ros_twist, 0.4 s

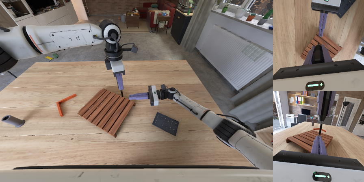R 492 35 107, -3 99 -11, 100 3 -1, 2. L 497 88 214, -1 -1 -100, -95 -31 1, 29. Base. Head 0 50. Camera 147 0 581, 64 0 -77, 0 -100 0

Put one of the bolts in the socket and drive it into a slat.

right_twist: {linear: {x: 0.017, y: 0.062, z: -0.050}, angular: {x: -0.01, y: 0.00, z: -0.01}}
right_gripper: {position: 0.000}
left_twist: {linear: {x: 0.000, y: 0.000, z: 0.000}, angular: {x: 0.00, y: 0.00, z: 0.00}}
left_gripper: {position: 0.000}
cmd_vel: {linear: {x: 0.000, y: 0.000}, angular: {z: 0.000}}
head: {pan: 0.00, tilt: 0.00}
